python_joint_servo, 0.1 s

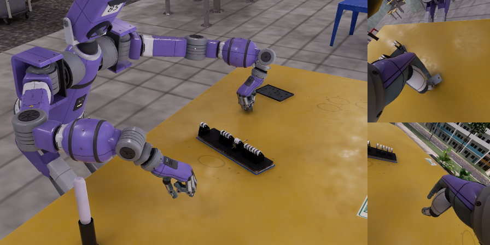R joints 120 53 -86 76 100 -47 -11, 668 -254 101, 6 13 -99, 87 49 11, 17, tips 15 24 125, 15 70 125, 6 43 74, -10 40 66. L joints 111 51 -75 38 102 -105 -132, 523 462 20, 8 13 -99, 48 86 15, 2, tips 16 -32 123, 17 -56 124, 7 -44 68, -10 -40 60. Torso joints 293. Base. Camera 1268 -1136 905, -49 73 -48, 84 54 -3
right.servo_j([2.101, 0.931, -1.506, 1.322, 1.739, -0.825, -0.186])
right.gripper.move(0.017)
right.move_thumb(0.015, 0.024, 0.125)
right.move_index(0.015, 0.070, 0.125)
right.move_middle(0.006, 0.043, 0.074)
right.move_ring(-0.010, 0.040, 0.066)
left.servo_j([1.935, 0.897, -1.305, 0.656, 1.782, -1.834, -2.302])
left.gripper.move(0.002)
left.move_thumb(0.016, -0.032, 0.123)
left.move_index(0.017, -0.056, 0.124)
left.move_middle(0.007, -0.044, 0.068)
left.move_ring(-0.010, -0.040, 0.060)
torso.move(0.293)
base.move(0.000, 0.000, 0.000)

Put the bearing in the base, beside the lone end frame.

right.servo_j([2.101, 0.931, -1.506, 1.321, 1.739, -0.825, -0.187])
right.move_thumb(0.015, 0.025, 0.125)
right.move_index(0.015, 0.069, 0.125)
left.servo_j([1.934, 0.894, -1.305, 0.652, 1.783, -1.834, -2.305])
left.gripper.move(0.000)
left.move_thumb(0.016, -0.037, 0.122)
left.move_index(0.017, -0.053, 0.123)
left.move_middle(0.007, -0.043, 0.066)
left.move_ring(-0.010, -0.041, 0.058)
